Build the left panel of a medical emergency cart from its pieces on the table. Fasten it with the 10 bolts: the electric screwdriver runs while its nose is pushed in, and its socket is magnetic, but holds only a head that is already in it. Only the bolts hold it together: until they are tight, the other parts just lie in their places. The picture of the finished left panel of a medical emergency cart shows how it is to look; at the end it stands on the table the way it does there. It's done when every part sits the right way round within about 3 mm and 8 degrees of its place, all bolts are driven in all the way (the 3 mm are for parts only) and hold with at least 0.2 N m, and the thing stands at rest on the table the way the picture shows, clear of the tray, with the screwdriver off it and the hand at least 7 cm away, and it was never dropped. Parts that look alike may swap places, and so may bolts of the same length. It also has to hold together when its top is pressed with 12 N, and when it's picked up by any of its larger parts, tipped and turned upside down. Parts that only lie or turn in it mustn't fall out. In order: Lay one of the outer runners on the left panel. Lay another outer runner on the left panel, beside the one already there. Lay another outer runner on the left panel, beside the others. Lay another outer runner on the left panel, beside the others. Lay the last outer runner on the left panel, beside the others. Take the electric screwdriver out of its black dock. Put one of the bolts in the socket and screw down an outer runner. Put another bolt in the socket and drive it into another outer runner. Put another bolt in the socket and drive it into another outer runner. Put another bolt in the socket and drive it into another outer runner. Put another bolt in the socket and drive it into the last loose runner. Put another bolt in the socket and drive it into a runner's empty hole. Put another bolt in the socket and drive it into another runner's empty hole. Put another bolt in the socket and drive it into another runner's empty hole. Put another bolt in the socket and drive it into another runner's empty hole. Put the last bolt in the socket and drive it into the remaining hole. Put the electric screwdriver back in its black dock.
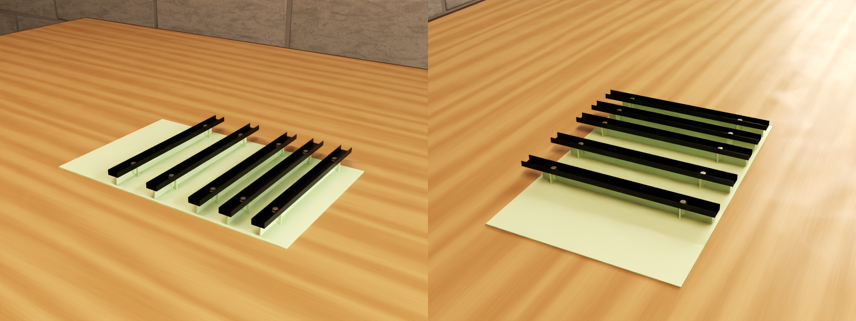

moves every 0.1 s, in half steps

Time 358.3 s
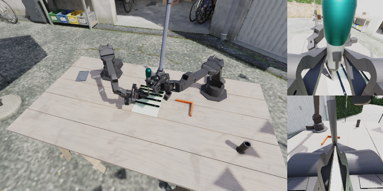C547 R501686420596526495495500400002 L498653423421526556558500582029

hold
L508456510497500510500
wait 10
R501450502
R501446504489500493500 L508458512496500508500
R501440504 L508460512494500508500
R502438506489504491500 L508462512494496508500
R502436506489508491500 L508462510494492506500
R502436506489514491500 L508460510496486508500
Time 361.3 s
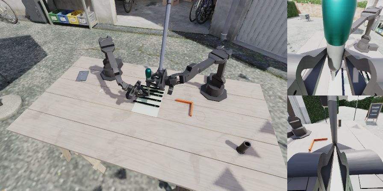C547 R500686420587527458457500410002 L498653422406526520521500598029

R501444508494522494500 L507466508498478507500
R501444508494518494500 L507466508498482507500
R502446506492514494500 L506466506498486507500
R502448499493508492500 L504468501
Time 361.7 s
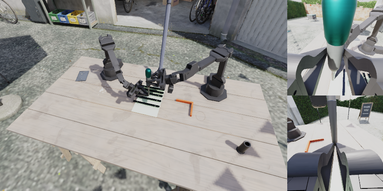C547 R500687420582528450448501415002 L498653421404526511512500599029

R502452495493502492500 L501470497496498506500
R503450497493496492500 L502470499496504506500
R505450496 L503468501
R505452496492496494500 L503462503496504508500
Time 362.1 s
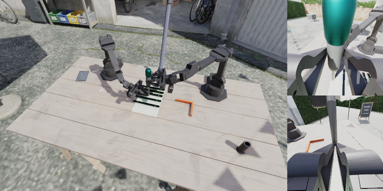C547 R500687420583528451449501414002 L498653422404526512513501599029

R504454499 L505458502
L505458502
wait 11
R502458495 L504462499
L501468497496500506500
R504456492491496493500 L501472497496502506500
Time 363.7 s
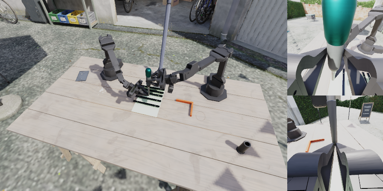C547 R500686421583528451449501414002 L498653422404526513514501599029

R504454492493494492500 L501474497498506505500
R504454492493488492500 L501474497498510505500
R504454492493484492500 L501476497498516505500
R503454490491480493500 L502476499496520506500
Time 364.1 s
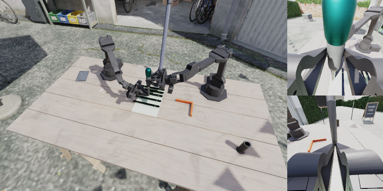C547 R500686421586527457455501411002 L498652422406526519520501598029

R505452490491478493500 L502476499496522506500
R505452490491478493500 L502478499496522506500
R505454490491478493500 L502478499498522505500
R504454492491476493500 L502478499497522503500
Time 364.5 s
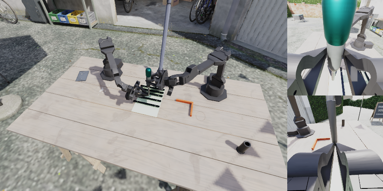C547 R500686420591527468466501406002 L498652423409526531532501595029

R504452492491476493500 L502478499499522503500
R504452492491476493500 L501478502499522503500
R504454492491478493500 L502478499499522504500
R504454492491478493500 L503480501499522504500
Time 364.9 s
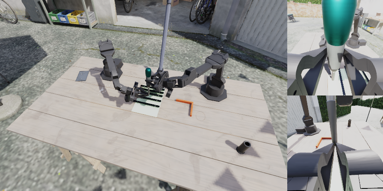C547 R501686420594526480479501402002 L498652423413526542544500590029

R504454494491478493500 L503480501499524504500
R504454494491478493500 L503478503499524504500
R504454494491478493500 L503476503499524504500
R504456494492480494500 L505476502498520505500
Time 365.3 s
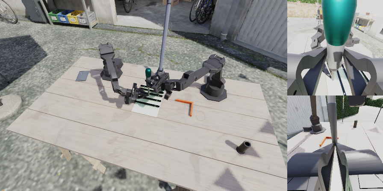C547 R501685420596525491491500400001 L498653423420526553555500583029

R502456495492482494500 L505476502498516505500
R502452499 L504472505496510506500
R503444503489496493500 L505466509496504506500
R503442503489502493500 L508466510496498506500
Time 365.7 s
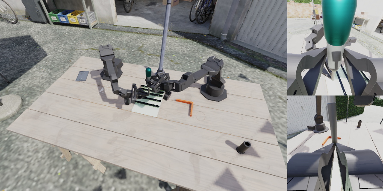C547 R501685420597525497497499400001 L498652424423526557560501580029

R503442503489504493500 L507466508496496506500
R501448504491506493500 L507464508496496508500
R501452502492504494500 L507458508
R501452502 L507454508497498510500
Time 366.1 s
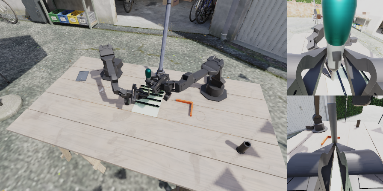C547 R501686420597526495495500400001 L498653423421527556558500581029

R501452502
hold
R501452504492500494500
hold
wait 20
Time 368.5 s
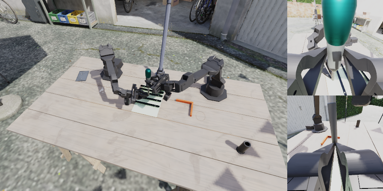C547 R501686420597526495495500400001 L498653423421526556558500582029

hold
hold
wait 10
R501452504492500494514
R501452504492500494512
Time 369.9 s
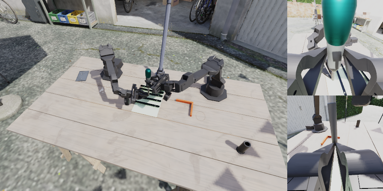C547 R501686420597526495495500400005 L498653423421526556558500582029

hold
hold
hold
hold
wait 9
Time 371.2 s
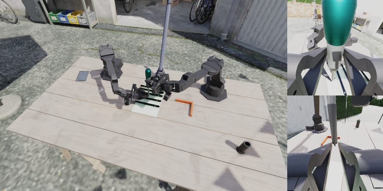C547 R501685420597525495495500400013 L498653423421526556558500582029

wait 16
R496454501
R487454500
R476458504492500496500 L508450510
R467468507496500499500 L510446509495500510500
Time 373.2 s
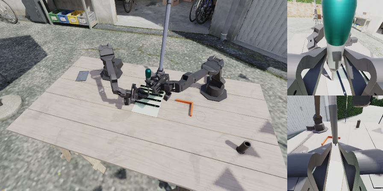C547 R500685420597525495495500400013 L498653423421526556558500582029

R471482525503496508500 L510444511
R487498547510490516500 L508446512
R510512573519486525495 L508446516
R533526594525484536500 L509448520496502512500
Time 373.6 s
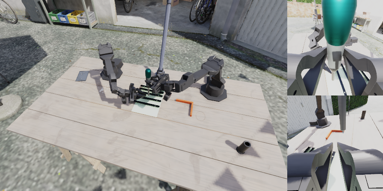C547 R497691426593536502498510401006 L498653423421527555557500582029

R550536614526482544500 L510452535498502513500
R555544627527482552500 L511458556499504515500
R546548632522484558500 L512466583500506517500
R531548633519488566500 L517476610500508519500
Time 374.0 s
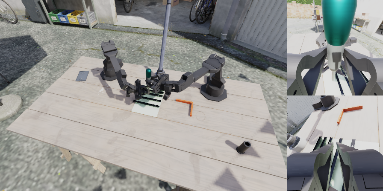C547 R505704446578560519501530405006 L498657429421525557559500581029

R519546633512494572500 L523492627501508516500
R505544631505498576500 L533508632503506516500
R497540626493502579500 L543520629502504512500
R487534615481506579500 L551530622
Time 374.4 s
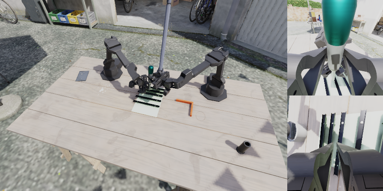C547 R506715467544586525485534407006 L502666448423522560562500579029

R482526595468510573500 L559536615499500509500
R482516570460512561500 L567542608498500505500
R486514545458510544500 L571546600497500503500
R490518525464506530500 L571546588496498501500
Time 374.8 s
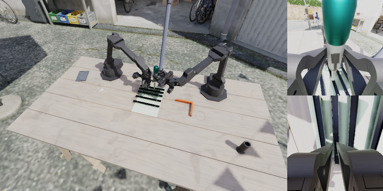C547 R504723479511599507470510405006 L513679465424524561562500578029

R493518511474502517500 L564540573497498503500
R496512501 L555530555497498503500
R497506499 L538520536
R499502498 L521512518499498504500
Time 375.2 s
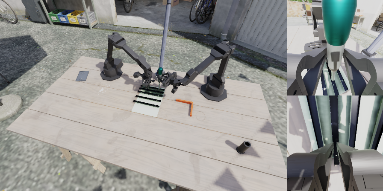C547 R503726480506600499469501405006 L521690473425527560562500578029

L507502508501498504500
R502496499
hold
L497484503
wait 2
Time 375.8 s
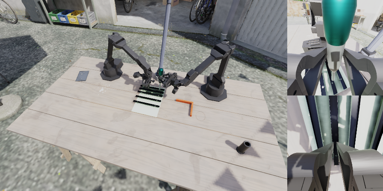C547 R502726480506600499470501405006 L522691473424527560562499579029

hold
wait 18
L496484501
L497484499
R501498497 L497492497
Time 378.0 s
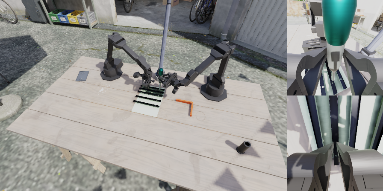C547 R502726480506600499470501405006 L522691473424527560562499579029

R501504496499502498500 L499500496
R501508496 L500506494
R499508496 L500508494
R499506498500502500500 L499506492
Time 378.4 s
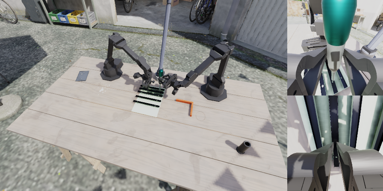C547 R502728480506600499469501405006 L522694473425527560562500578029

R497504499 L498506494
L498500494
L498494494
L496490495
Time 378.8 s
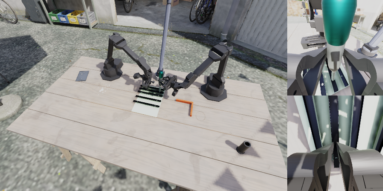C547 R502729480505600499469501405006 L522697473425527560562500578029

L496488495500498506500
L497488499
L496486501
L497488503501500504500
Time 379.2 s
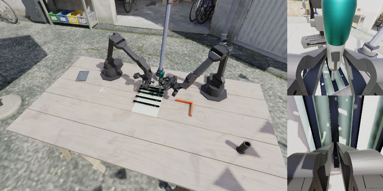C547 R502729480505600499469501405006 L522698473424527560562500578029

L495490504
L495492504
L496492506
hold
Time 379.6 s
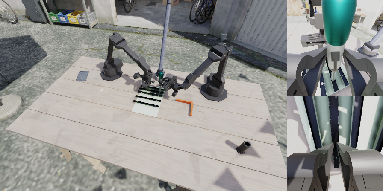C547 R502729480505600499469501405006 L522699473425527560562500579029

hold
hold
L497488503
hold
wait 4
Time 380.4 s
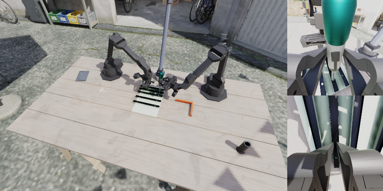C547 R502729480505600499469501405006 L522699473424527560562500579029

hold
L498490505501500502500
hold
L498490505499500503500
L499492503
hold
L500494500
hold
L500500500498500501500
L501504497
L501510497497500499500
L503516497
L504518499495500498500
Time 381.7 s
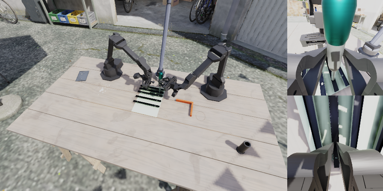C547 R502729480505600499469501405006 L522700473424527560562500579029

L506518498
hold
hold
hold
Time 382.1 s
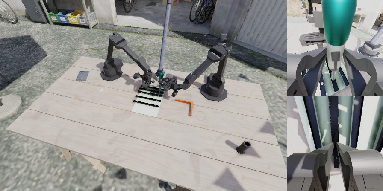C547 R502729480505600499469501405006 L522700473425528560562500578029

L503514497497498497500
hold
hold
L503514497
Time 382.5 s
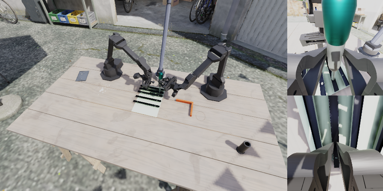C547 R502729480505600499469501405006 L522700473424528559562500579029

L503514497497500497500
hold
hold
hold
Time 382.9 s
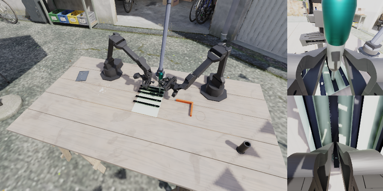C547 R502729480505600499469501405006 L522700473424528559561500579029

L503514497
hold
hold
hold
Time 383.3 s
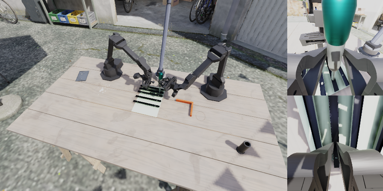C547 R502729480505600499469501405006 L522700473424528559562500579029

L503514497
hold
hold
L502512495
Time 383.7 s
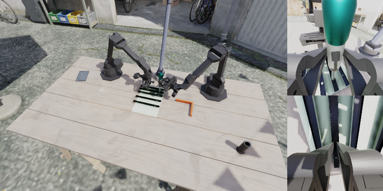C547 R502729480505600499469501405006 L522701473424528559562500579029

L498508494496500499500
L495504493
hold
hold
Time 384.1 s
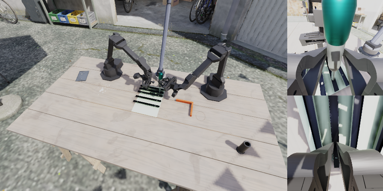C547 R502729480505600499469501405006 L522701473425528559562500579029

hold
L497504492
hold
hold
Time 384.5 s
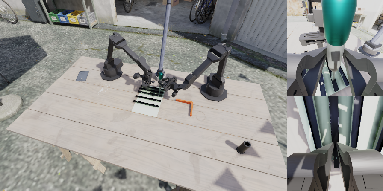C547 R502729480505600499469501405006 L522701473425528559562500579029

hold
hold
hold
L498506494
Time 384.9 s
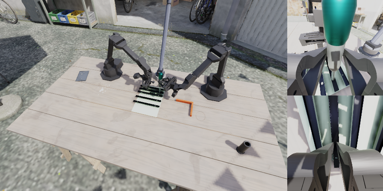C547 R502729480505600499469501405006 L522701473425528559562500579029

L501510496
L505514496497500497500
hold
hold
L505514496
hold
L505516496
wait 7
L505510496
L504502499496500499500
L504496499496498501500
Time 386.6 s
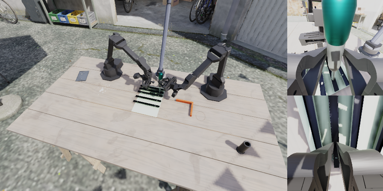C547 R502729480505600499469501405006 L522701473425528559562500579029

L502488499497496503500
L502484499497494503500
L500480500498492505500
L497472499498492507500
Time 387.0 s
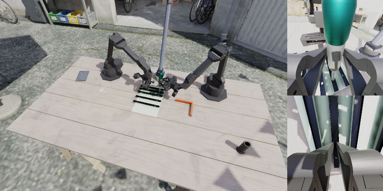C547 R502729480505600499469501405006 L522700473423528557560500580029

L492462496499494509500
L490452497500496511500
L490446497
L491434499
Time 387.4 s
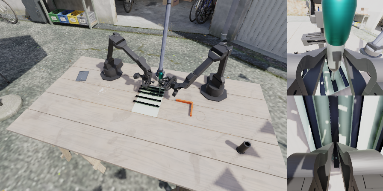C547 R502729480505600499469501405006 L522700473422528556558500581029

L493420498
L493422498
L493434498
L491446499
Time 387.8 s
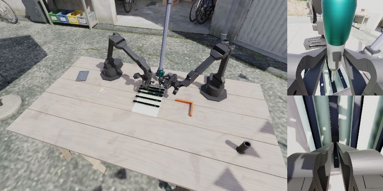C547 R502729480506600499469501405006 L522695473421528555558500582029

hold
hold
hold
hold
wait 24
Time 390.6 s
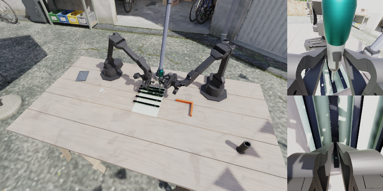C547 R502729480506600499469501405006 L522694473421528555558500582029

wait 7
R499494498 L493458498
R506482494497500497500 L492458496
R510472492495500493500 L492458494500498511500
R512470492 L491452493
R512466492 L488442489
R513456489 L478426480500496511500
